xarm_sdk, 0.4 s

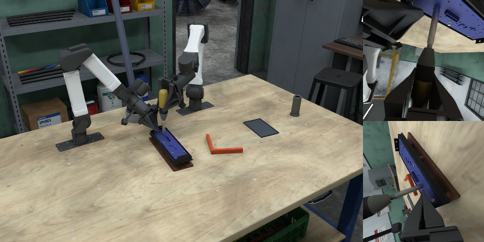R 243 -25 63, 72 43 -55, -41 -38 -83, 0. L 277 -19 176, 19 -91 -36, 98 21 -1, 36. Camera 1456 -687 853, -74 48 -48, 54 84 0
right.set_servo_cartesian([243.2, -24.9, 62.9, -123.6, -5.5, -55.6])
right.set_gripper_position(0)
left.set_servo_cartesian([276.7, -18.7, 175.9, -178.3, 68.9, 103.8])
left.set_gripper_position(411)

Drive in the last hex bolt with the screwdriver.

right.set_servo_cartesian([243.2, -25.1, 62.9, -123.6, -5.6, -55.6])
left.set_servo_cartesian([276.4, -18.2, 177.5, -178.7, 69.0, 103.6])
left.set_gripper_position(298)
